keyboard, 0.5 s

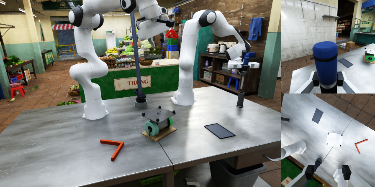R 82 31 879, 27 96 6, -68 23 -70, 56. L 723 240 1242, -26 -1 -97, -97 1 26, 32. Camera 541, -1 31 95, 100 5 0

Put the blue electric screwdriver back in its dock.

L> a1 f79 w1 x32
